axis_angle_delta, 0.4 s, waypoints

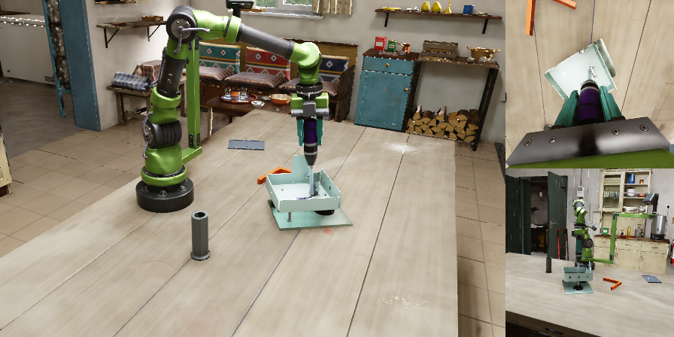R 398 116 987, 11 5 -99, 96 27 12, 37. Camera 668 -895 1361, -36 84 -41, 91 41 4

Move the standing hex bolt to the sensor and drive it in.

position: 0.0 0.0 -0.4; rotation: -0.98 0.18 -0.11 0.2; gripper: 2.7
